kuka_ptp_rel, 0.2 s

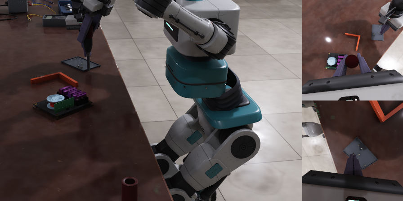R joints 118 53 -119 104 -74 89 -27, 418 -306 55, -13 -10 -99, 95 -30 -10, 2. L joints 125 23 -96 103 -73 71 -140, 451 -18 219, 32 -28 -90, -66 -75 0, 37. Torso joints 207. Base. Camera 589 1675 758, -20 -88 -42, -98 21 4

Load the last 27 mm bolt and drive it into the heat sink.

R: PTP_REL {A1 -5.44, A2 1.85, A3 6.28, A4 -4.78, A5 11.10, A6 -4.37, A7 -13.08}
R: GRIP(0.0)
L: PTP_REL {A1 0.03, A2 0.04, A3 0.01, A4 0.10, A5 -0.02, A6 -0.02, A7 0.06}
L: GRIP(25.5)
